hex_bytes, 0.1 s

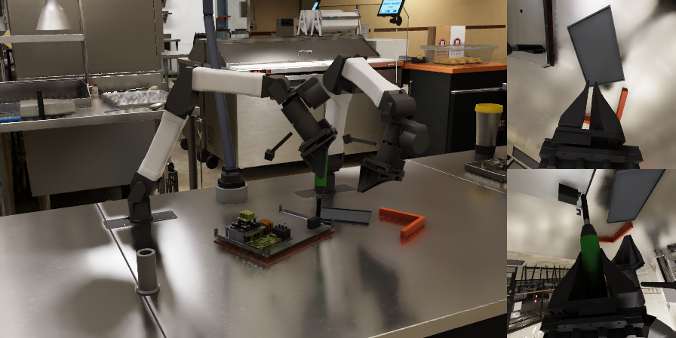R 167 393 1379, 59 80 -14, 20 2 98, 30. L 288 459 1453, -32 94 -9, 70 30 65, 9. Camera 1307, 0 26 96, 100 2 0

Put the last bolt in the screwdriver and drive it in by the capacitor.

7E87F47ED8087DD803BAA74889775D744723890E06
